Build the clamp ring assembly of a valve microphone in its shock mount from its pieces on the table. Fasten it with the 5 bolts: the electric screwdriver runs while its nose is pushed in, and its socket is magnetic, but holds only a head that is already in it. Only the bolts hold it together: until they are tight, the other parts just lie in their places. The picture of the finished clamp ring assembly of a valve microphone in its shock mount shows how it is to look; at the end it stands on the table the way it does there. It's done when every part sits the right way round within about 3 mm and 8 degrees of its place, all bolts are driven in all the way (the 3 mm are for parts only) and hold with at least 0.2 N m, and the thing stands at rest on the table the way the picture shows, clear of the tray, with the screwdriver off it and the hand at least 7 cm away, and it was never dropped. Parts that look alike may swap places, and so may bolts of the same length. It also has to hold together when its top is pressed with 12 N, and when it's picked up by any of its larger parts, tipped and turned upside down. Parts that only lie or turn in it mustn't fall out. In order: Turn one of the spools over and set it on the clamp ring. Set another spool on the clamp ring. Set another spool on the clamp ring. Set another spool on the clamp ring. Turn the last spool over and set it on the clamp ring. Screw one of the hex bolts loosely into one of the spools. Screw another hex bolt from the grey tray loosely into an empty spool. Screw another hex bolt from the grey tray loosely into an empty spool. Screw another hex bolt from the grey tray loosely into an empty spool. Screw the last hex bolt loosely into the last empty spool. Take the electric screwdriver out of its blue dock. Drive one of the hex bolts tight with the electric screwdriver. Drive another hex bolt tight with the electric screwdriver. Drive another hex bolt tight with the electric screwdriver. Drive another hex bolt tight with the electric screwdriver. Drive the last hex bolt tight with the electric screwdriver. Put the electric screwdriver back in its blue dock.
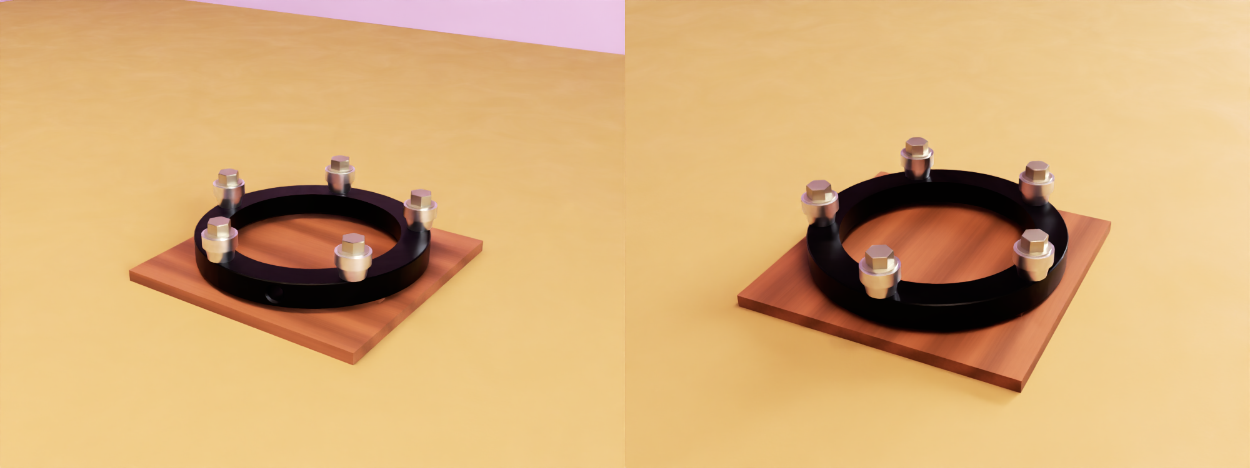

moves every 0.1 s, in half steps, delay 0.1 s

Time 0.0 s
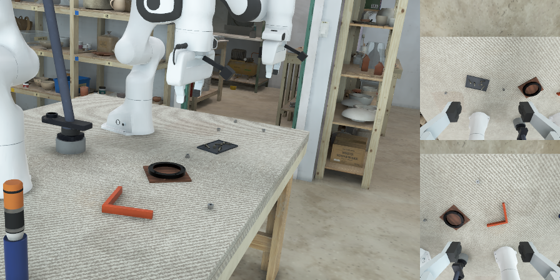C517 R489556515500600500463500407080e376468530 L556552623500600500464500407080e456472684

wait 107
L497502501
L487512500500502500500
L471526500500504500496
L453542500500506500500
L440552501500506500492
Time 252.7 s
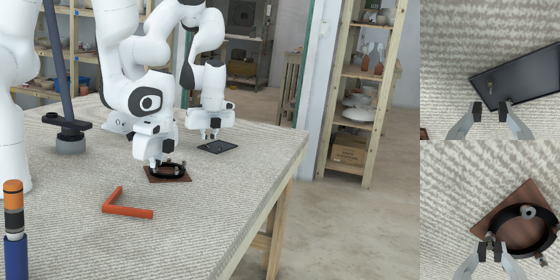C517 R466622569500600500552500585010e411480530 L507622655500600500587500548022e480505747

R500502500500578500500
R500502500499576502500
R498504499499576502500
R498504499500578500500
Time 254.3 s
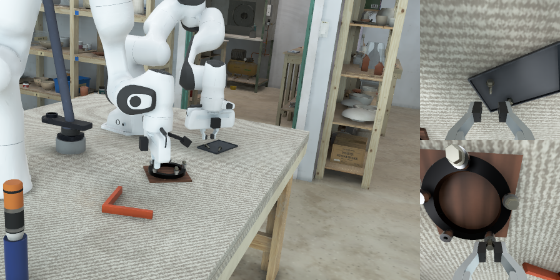C517 R466622569500600501526501404010e407479543 L507622655500600500587500548022e480505747

R500504500500576500500
R498504499500576500500
R498504499500578500500
R500504500499574502514
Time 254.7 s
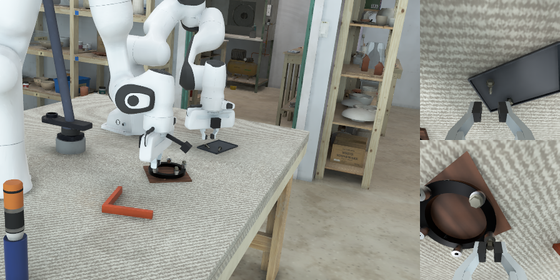C517 R466622569500600501469501405010e406479546 L507622655500600500587500548022e480505747

R500504500499548502507
R500504500500518500500
hold
hold
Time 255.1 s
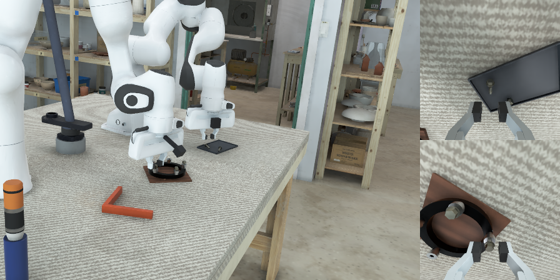C517 R466622569500600500437500423024e405479548 L507622655500600500587500548022e480505747

R500498500
hold
hold
R500500500500498500500
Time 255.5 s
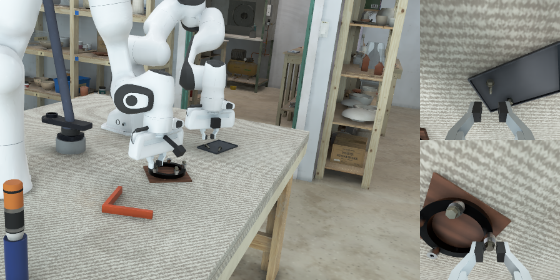C517 R466622569500600500437500422017e405479548 L507622655500600500587500548022e480505747

R500496500500486500500
R500494500500470500500
R500494500500448500500
R500498500500432500500
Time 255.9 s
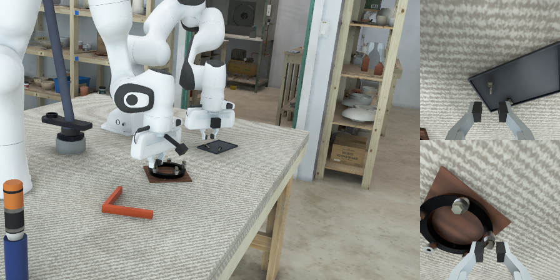C517 R466621569500600500450500413017e405479547 L507622655500600500587500548022e480505747

R500500500500424500500
R500500500500422500500
R500500500500422500500
R500500500500424500500
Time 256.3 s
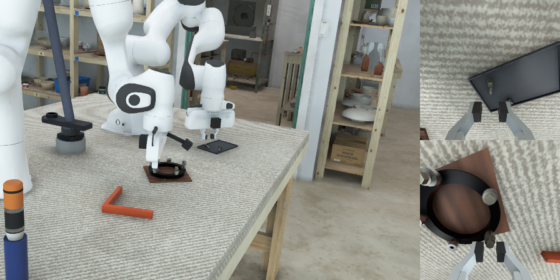C517 R466621569500600500505500400017e406479544 L507622655500600500587500548022e480505747

R500500500500424500500
R500500500500424500500
R500500500500424500500
R500500500502424501500
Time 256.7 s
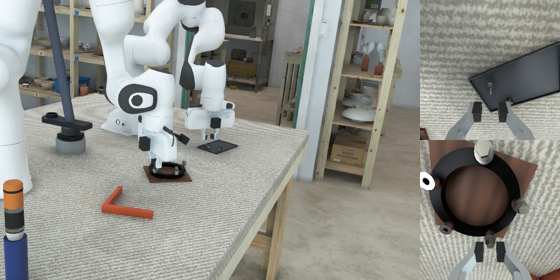C517 R466621569500600500559500419017e407479541 L507622655500600500587500548022e480505747

R500500500502424501500
R500500500500422500500
R500500500500422500500
R501500498500424500500
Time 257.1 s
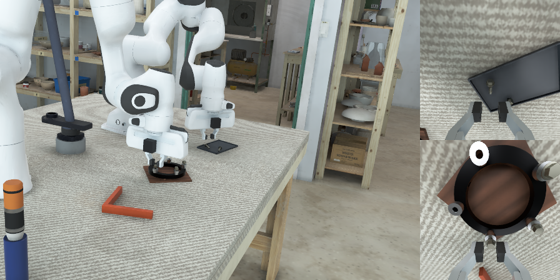C517 R466621569500600500594500465017e408479538 L507622655500600500587500548022e480505747

R500500500500424500500
R500502500500424500500
R498502499502424501500
R498500499502424501500
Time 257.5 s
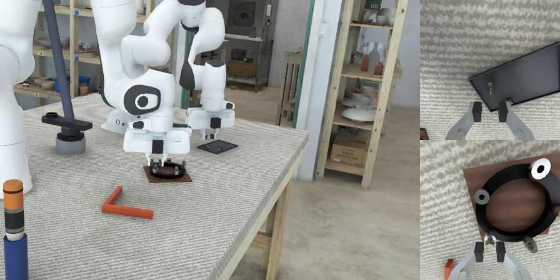C517 R466621569500600500598500522017e409479535 L507622655500600500587500548022e480505747

R500498500500424500500
R502500501500424500500
R501500498500424500500
R500500500500422500500
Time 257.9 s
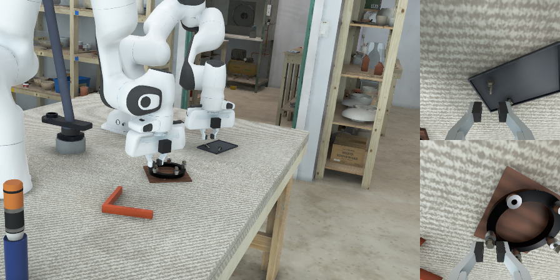C517 R466621569500600500570500571017e410480531 L507622655500600500587500548022e480505747

R500500500500422500500
R500502500502424501491
R501500498502444501500
hold
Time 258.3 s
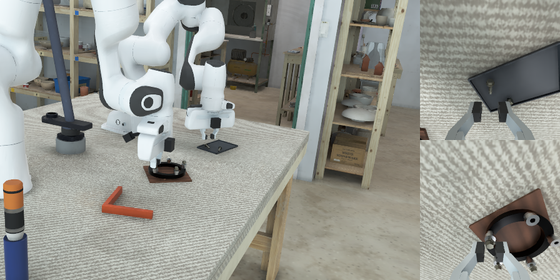C517 R466621569500600500521500598010e412481527 L507622655500600500587500548022e480505747

R500500500500496500500
R500502500
R500504500500502500497
R500506500
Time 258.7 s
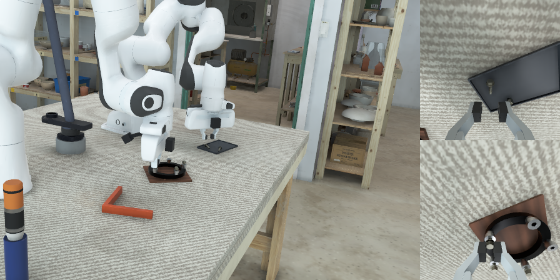C517 R466621569500600500515500599009e412481526 L507622655500600500587500548022e480505747

hold
R500504500
R500502500500520500500
R500502500500552500500
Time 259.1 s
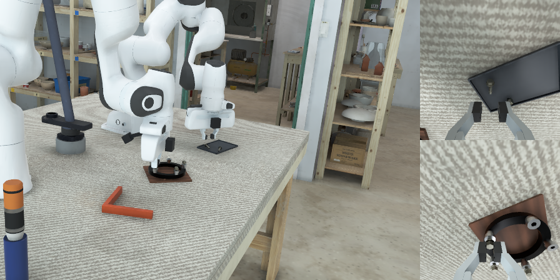C517 R466621569500600500517500599009e412481526 L507622655500600500587500548022e480505747

R500504500500574500500
R500504500500578500500
R500504500500578500500
R500502500500580500500
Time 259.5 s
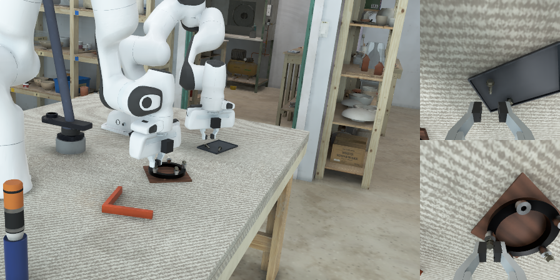C517 R466621569500600500563500578009e411480529 L507622655500600500587500548022e480505747

R500502500499580502500
R498504499499578502500
R498504499500578500500
R498504499500578500500
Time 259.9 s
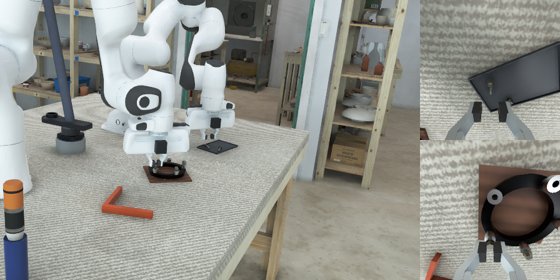C517 R466622569500600500596500530009e410480533 L507622655500600500587500548022e480505747

R498504499500578500500
R498504499500578500500
R498504499500578500500
R498504499501578503500
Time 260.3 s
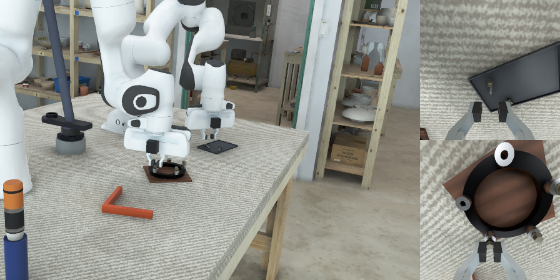C517 R466622569500600500596500472009e409479536 L507622655500600500587500548022e480505747

R498504499501578503500
R498504499500578500500
R498504499500578500500
R498504499500578500500
